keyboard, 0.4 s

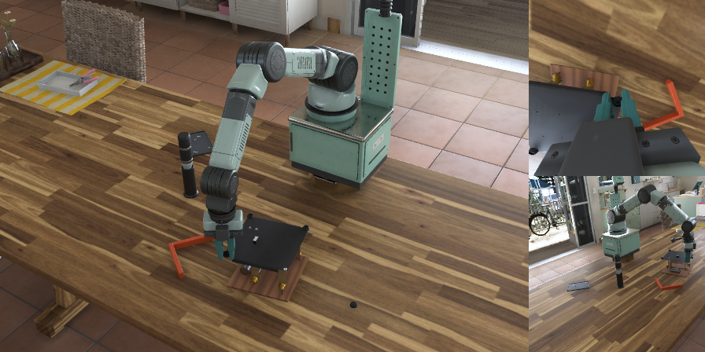R -142 1140 1271, 0 100 0, -100 0 1, 18. Camera 1263, -2 58 82, 100 4 0

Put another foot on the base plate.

> z10
